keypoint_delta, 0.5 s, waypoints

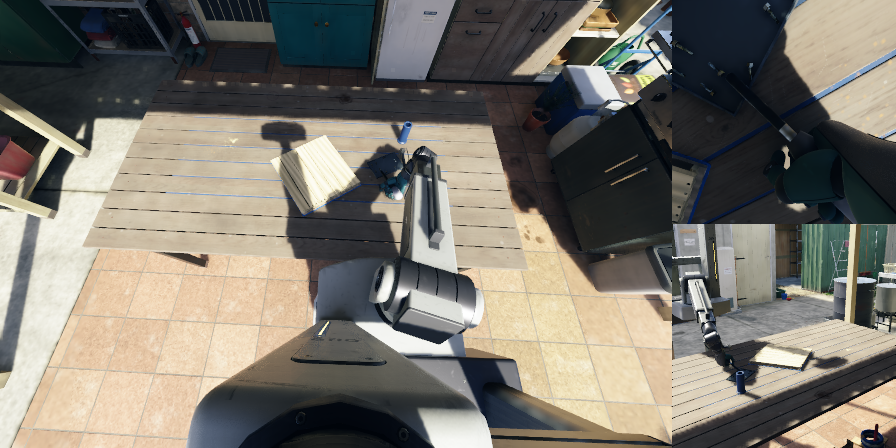R 188 857 477, -88 37 -30, 39 92 -2, 0, tips 36 64 102, 19 31 74, 5 29 74, -9 26 69, -20 27 70. Base. Camera 884, 0 93 36, 100 0 0

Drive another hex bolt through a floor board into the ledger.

R497499503500500501500500500t498502499i501500496m500500500r500503482l502501477 B500500500
